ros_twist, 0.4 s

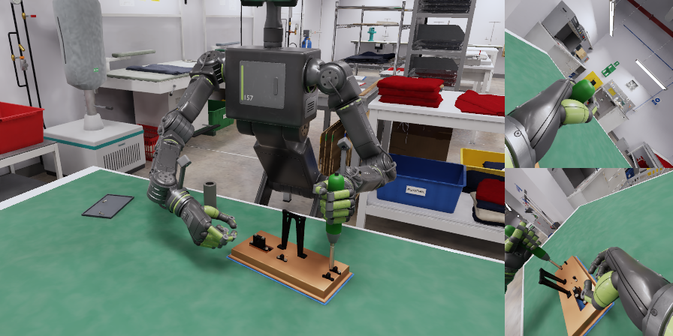R 553 166 88, -51 78 -37, 86 49 -13, 4, tips 17 33 106, 18 61 108, 7 43 74, -10 40 66, -21 39 60. L 569 345 217, 85 -52 4, -51 -85 -13, 0, tips 36 -63 103, 20 -36 70, 5 -35 70, -9 -31 65, -22 -30 63. Base. Camera 1270 567 562, -83 -42 -36, -46 89 1

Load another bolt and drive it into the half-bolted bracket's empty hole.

right_twist: {linear: {x: 0.000, y: 0.000, z: 0.000}, angular: {x: 0.00, y: 0.00, z: 0.00}}
right_gripper: {position: 0.005}
right_thumb: {thumb_x: 0.000, thumb_y: 0.000, thumb_z: 0.000}
right_index: {index_x: 0.000, index_y: 0.000, index_z: 0.000}
right_middle: {middle_x: 0.000, middle_y: 0.000, middle_z: 0.000}
right_ring: {ring_x: 0.000, ring_y: 0.000, ring_z: 0.000}
right_little: {little_x: 0.000, little_y: 0.000, little_z: 0.000}
left_twist: {linear: {x: 0.000, y: 0.001, z: -0.001}, angular: {x: 0.00, y: 0.00, z: 0.00}}
left_gripper: {position: 0.000}
left_thumb: {thumb_x: 0.000, thumb_y: 0.000, thumb_z: 0.000}
left_index: {index_x: 0.000, index_y: 0.000, index_z: 0.000}
left_middle: {middle_x: 0.000, middle_y: 0.000, middle_z: 0.000}
left_ring: {ring_x: 0.000, ring_y: 0.000, ring_z: 0.000}
left_little: {little_x: 0.000, little_y: 0.000, little_z: 0.000}
cmd_vel: {linear: {x: 0.000, y: 0.000}, angular: {z: 0.000}}
